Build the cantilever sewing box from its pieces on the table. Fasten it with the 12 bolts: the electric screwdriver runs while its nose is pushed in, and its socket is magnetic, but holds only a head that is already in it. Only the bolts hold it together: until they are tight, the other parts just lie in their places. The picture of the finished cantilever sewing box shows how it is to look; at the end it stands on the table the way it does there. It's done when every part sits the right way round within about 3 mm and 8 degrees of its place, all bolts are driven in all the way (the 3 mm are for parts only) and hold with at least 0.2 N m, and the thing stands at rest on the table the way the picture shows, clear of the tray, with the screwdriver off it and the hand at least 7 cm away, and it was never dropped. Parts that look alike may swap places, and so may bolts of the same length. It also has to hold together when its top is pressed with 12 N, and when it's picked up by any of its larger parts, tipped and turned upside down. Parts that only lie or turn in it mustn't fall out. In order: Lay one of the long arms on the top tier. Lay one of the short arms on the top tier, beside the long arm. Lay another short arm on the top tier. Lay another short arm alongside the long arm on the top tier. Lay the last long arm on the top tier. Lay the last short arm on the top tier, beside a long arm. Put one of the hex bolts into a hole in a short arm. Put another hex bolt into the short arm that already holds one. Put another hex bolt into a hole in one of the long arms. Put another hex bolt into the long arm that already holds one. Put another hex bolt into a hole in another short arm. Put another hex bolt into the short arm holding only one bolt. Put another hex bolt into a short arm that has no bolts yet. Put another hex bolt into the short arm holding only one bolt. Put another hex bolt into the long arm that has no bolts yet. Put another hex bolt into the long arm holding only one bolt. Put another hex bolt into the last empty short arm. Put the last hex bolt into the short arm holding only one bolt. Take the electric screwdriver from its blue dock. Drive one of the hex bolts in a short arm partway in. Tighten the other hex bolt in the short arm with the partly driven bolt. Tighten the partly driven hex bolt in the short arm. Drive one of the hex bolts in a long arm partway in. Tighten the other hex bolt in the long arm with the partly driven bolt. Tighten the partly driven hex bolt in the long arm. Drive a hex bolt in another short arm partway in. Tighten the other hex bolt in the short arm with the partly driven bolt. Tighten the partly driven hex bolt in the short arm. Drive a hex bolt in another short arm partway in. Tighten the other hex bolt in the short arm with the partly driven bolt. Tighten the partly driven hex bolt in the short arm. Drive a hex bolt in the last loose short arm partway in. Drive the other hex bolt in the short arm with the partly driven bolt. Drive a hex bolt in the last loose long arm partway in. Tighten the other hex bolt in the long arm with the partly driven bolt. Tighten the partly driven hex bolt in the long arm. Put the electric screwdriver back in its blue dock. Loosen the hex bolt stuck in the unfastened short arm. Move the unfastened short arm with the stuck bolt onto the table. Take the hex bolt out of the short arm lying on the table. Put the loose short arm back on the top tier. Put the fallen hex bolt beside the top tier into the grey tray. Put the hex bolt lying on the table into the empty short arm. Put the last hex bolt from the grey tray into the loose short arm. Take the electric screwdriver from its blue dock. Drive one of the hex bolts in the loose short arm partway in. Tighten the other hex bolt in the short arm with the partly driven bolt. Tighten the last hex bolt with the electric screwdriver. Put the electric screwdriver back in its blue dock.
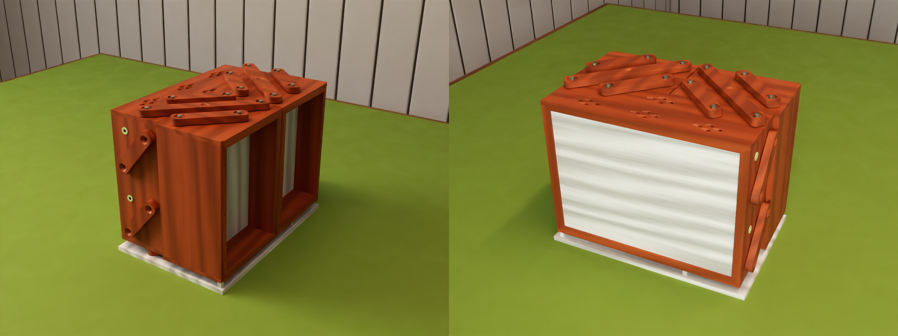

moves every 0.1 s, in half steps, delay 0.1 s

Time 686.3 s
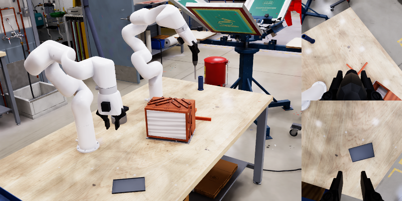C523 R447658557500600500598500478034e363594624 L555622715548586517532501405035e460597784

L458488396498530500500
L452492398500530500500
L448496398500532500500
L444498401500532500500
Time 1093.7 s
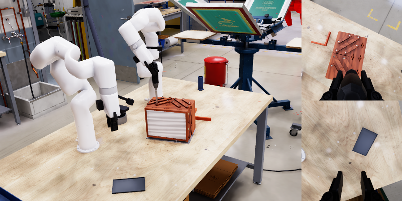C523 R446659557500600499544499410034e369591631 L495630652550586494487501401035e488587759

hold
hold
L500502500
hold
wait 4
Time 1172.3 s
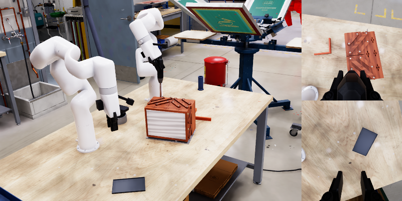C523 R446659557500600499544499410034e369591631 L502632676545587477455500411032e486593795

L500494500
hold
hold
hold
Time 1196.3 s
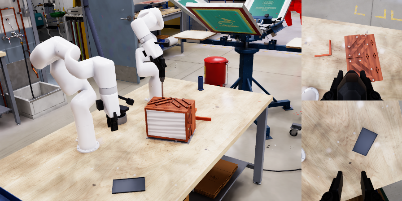C523 R446659557500600499544499410034e369591631 L505630674545586477454500411032e486593794

L498490498
L498480498
L498472498
L496470500498500498500
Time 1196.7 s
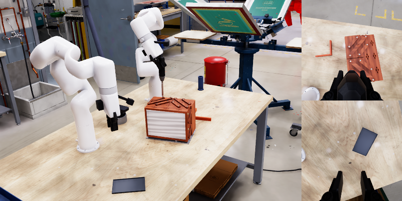C523 R446659557500600499544499410034e369591631 L504628674546586478454501411032e486592793

L494476501498500496500
L494484501497500494500
L498492500
L498496500
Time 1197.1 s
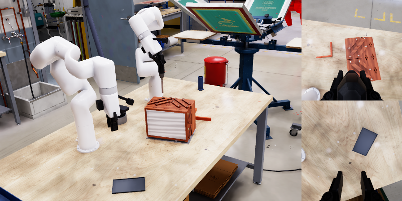C523 R446659557500600499544499410034e369591631 L504625674548585477455501411032e486592793

hold
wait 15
L500500500
L500506500
L498512502
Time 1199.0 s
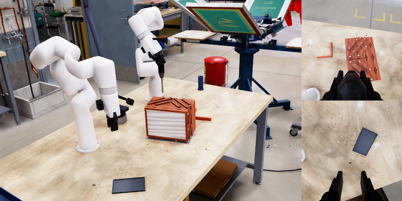C523 R446659557500600499544499410034e369591631 L503625674548585477455501411032e486592793

L498516502
L498520502
L500520502
L500514500
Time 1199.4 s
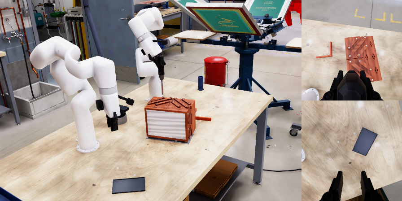C523 R446659557500600499544499410034e369591631 L503628674548585477455501411032e486593794

L498508500
L498508500
hold
L500508500
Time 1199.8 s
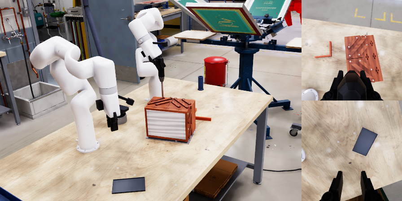C523 R446659557500600499544499410034e369591631 L503630674548585476455501411032e486593794

hold
L502506502
L502504502
hold
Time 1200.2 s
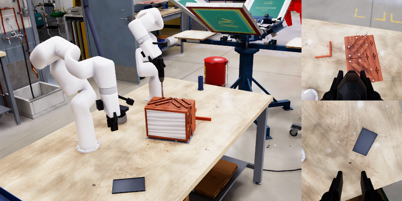C523 R446659557500600499544499410034e369591631 L503630674548585476454501411032e486593794

hold
L500504500
hold
hold
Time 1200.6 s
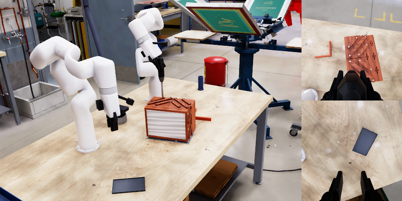C523 R446659557500600499544499410034e369591631 L503630674548585476455501411032e486593795

L502502502
hold
hold
hold
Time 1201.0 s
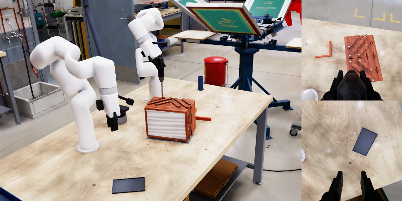C523 R446659557500600499544499410034e369591631 L503630674548585476455501411032e486593795

L500502500500500500500
hold
hold
hold
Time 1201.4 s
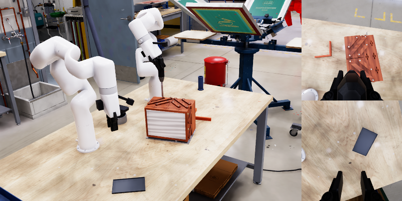C523 R446659557500600499544499410034e369591631 L503630675548585476455501411032e486593795

hold
hold
hold
hold
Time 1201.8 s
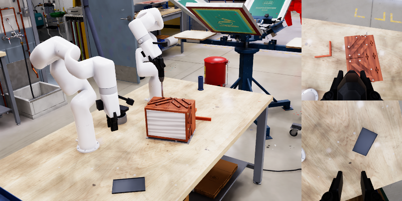C523 R446659557500600499544499410034e369591631 L503630675548585476455501411032e486593795

hold
hold
hold
L502500500
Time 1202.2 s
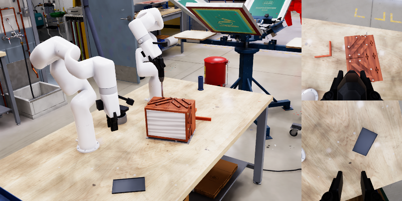C523 R446659557500600499544499410034e369591631 L503630674548585476455501411032e486593795

hold
hold
hold
hold
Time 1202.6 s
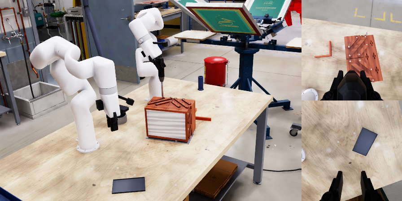C523 R446659557500600499544499410034e369591631 L503630675547585476455501411032e486593795

hold
hold
hold
hold
hold
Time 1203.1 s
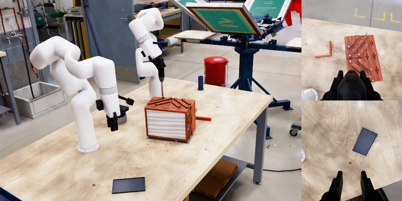C523 R446659557500600499544499410034e369591631 L503630674547585476455501411032e486593795

hold
hold
L500500502
hold
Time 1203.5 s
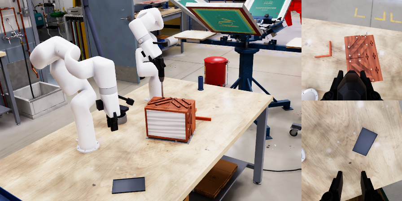C523 R446659557500600499544499410034e369591631 L503630674547585476455501411032e486593795

L502500502
hold
L504502500
L502502498
